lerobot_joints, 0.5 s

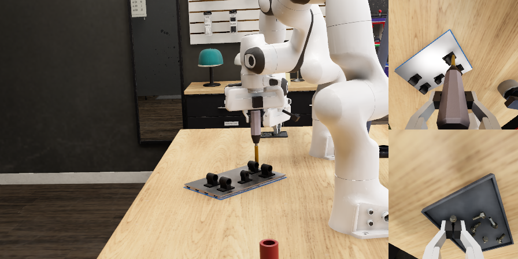R joints -36 24 -17 150 43 10 -66, 245 -713 16, 0 0 -100, 48 88 0, 3. L joints 49 9 11 128 -2 43 -14, 328 -107 200, -1 0 -100, -97 -24 0, 33. Camera 285 1829 600, 13 -97 -22, -99 -12 -5
{"right_j1.pos": -36.2, "right_j2.pos": 23.8, "right_j3.pos": -17.3, "right_j4.pos": 150.0, "right_j5.pos": 43.2, "right_j6.pos": 9.8, "right_j7.pos": -66.2, "right_grip.pos": 3, "left_j1.pos": 49.0, "left_j2.pos": 8.9, "left_j3.pos": 11.1, "left_j4.pos": 128.4, "left_j5.pos": -2.1, "left_j6.pos": 43.3, "left_j7.pos": -14.3, "left_grip.pos": 41}

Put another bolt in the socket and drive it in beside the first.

{"right_j1.pos": -23.6, "right_j2.pos": 15.5, "right_j3.pos": -32.1, "right_j4.pos": 153.3, "right_j5.pos": 29.4, "right_j6.pos": 16.3, "right_j7.pos": -54.1, "right_grip.pos": 1, "left_j1.pos": 49.0, "left_j2.pos": 9.3, "left_j3.pos": 11.1, "left_j4.pos": 128.8, "left_j5.pos": -2.2, "left_j6.pos": 42.4, "left_j7.pos": -14.3, "left_grip.pos": 28}
